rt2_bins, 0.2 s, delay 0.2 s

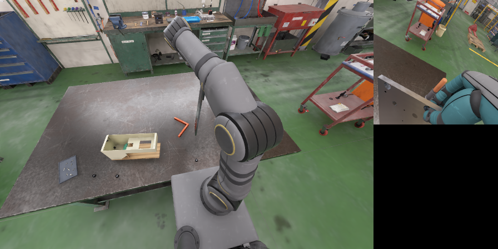R 446 -17 1236, 23 0 -97, -21 -98 -5, 1, tips 13 33 103, 15 47 104, 3 48 105. Base. Camera 12 145 1551, 58 -12 -81, -20 -98 0

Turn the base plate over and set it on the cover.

0 128 128 128 128 128 128 255 128 128 128 128 128 128 128 128 128 128 128 128
